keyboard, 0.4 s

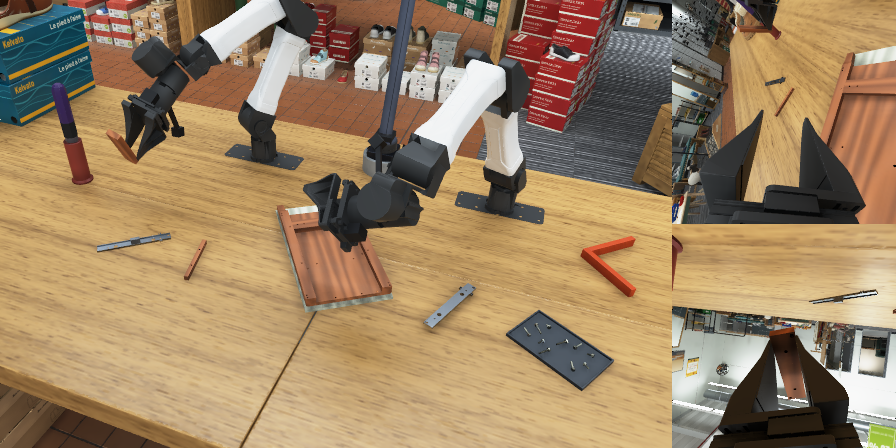R -419 609 1083, -45 53 -72, 89 29 -34, 28. L -17 553 846, -85 38 37, 49 82 30, 48. Camera 725, 2 59 81, 100 -3 0

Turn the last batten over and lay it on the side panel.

R> d55 r20 s66 k10 q20 j13 x10 L> a28 r13 w30 i12 e7 j3
